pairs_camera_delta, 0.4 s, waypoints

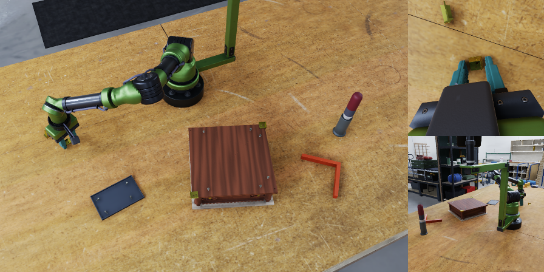R -482 17 1312, -13 49 86, 61 -64 46, 34. Camera 1097, 1 -58 -81

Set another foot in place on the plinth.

position x=+0 y=+0 z=+0 rotation rx=+0.0 ry=+0.3 rz=+0.3 grip=-34
